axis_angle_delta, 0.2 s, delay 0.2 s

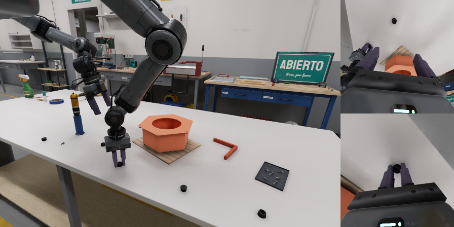R 223 -228 776, 0 0 -100, -76 65 0, 21. L 330 -57 963, 15 -25 -96, 97 24 9, 94. Base. Camera -255 -680 1221, 86 39 -33, 43 -90 2

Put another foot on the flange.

right position: 0.0 0.0 0.0; gripper: 1.1
left position: -1.5 9.0 -3.0; rotation: 0.75 0.55 0.38 17.3
